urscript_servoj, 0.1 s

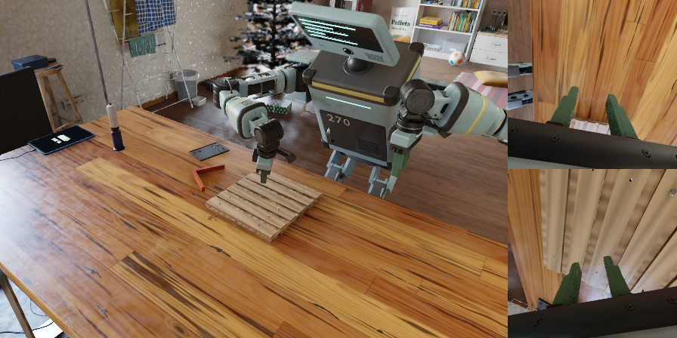R joints 120 28 -94 99 -83 101 -44, 463 -147 91, -22 -21 -95, 87 40 -29, 34. L joints 139 59 -83 116 -71 105 -32, 432 279 267, -1 -1 -100, 100 -4 -1, 41. Torso joints 348. Base. Camera 1392 498 818, -68 -51 -53, -60 80 1
servoj([2.0985, 0.4932, -1.6391, 1.7306, -1.4512, 1.7702, -0.7734]) # right
rq_move(176) # right
servoj([2.4284, 1.0250, -1.4529, 2.0212, -1.2420, 1.8374, -0.5577]) # left
rq_move(159) # left
set_torso([0.348])
set_base([0.000, 0.000, 0.0000])

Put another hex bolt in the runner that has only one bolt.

servoj([2.0568, 0.6572, -1.5959, 1.7984, -1.3767, 1.7389, -0.8140]) # right
servoj([2.4291, 1.0245, -1.4533, 2.0223, -1.2430, 1.8382, -0.5557]) # left
set_base([0.000, 0.000, -0.0001])
